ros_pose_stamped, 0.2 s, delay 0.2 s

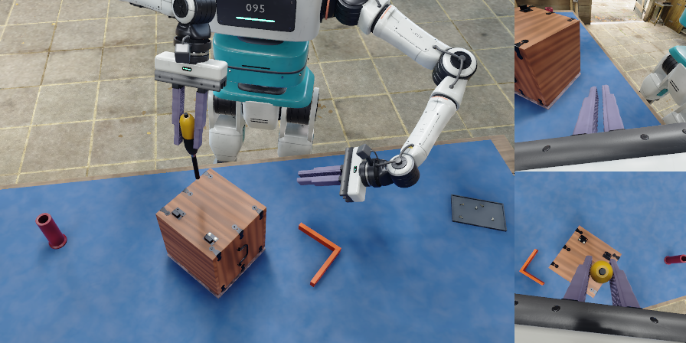R 571 -63 419, 41 -4 -91, -7 -100 1, 30. L 429 178 170, -15 -86 -48, -97 3 24, 9. Base. Camera 1166 181 1091, -62 -11 -78, -17 98 1
right_pose: {position: {x: 0.5710, y: -0.0634, z: 0.4187}, orientation: {x: 0.977, y: -0.035, z: 0.210, w: 0.011}}
right_gripper: {position: 0.0298}
left_pose: {position: {x: 0.4291, y: 0.1779, z: 0.1701}, orientation: {x: 0.640, y: -0.575, z: 0.270, w: 0.432}}
left_gripper: {position: 0.0088}
base: {forward: 0.0000, left: 0.0000, turn_left: 0.000}

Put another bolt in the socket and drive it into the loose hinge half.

right_pose: {position: {x: 0.6201, y: -0.0923, z: 0.3781}, orientation: {x: 0.955, y: -0.183, z: 0.231, w: 0.045}}
right_gripper: {position: 0.0000}
left_pose: {position: {x: 0.4154, y: 0.2766, z: 0.1538}, orientation: {x: 0.730, y: -0.532, z: 0.188, w: 0.386}}
left_gripper: {position: 0.0094}
base: {forward: 0.0001, left: 0.0000, turn_left: 0.000}
